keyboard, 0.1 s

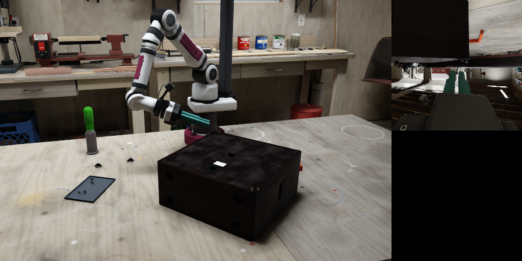R 32 378 1111, 95 32 -4, 8 -10 99, 6. Camera 553, 0 34 94, 100 0 0

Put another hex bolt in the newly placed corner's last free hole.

> d7 f2 w6 k2 q2 l2 x6
